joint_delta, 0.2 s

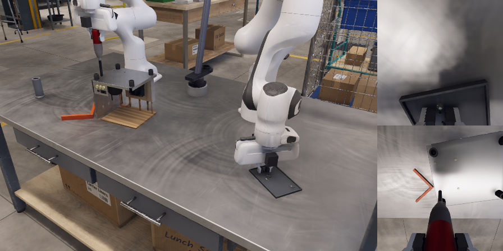R joints 62 -25 -33 138 -15 65 39, 444 -169 1106, 0 -1 -100, 0 100 -1, 34. L joints -49 24 15 149 -35 10 43, 426 553 777, 0 0 -100, -70 71 0, 11. Camera 1266 853 1408, -71 -51 -48, -58 81 0

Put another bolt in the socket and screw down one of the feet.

R500501498504501494499466 L499502501496501501498500
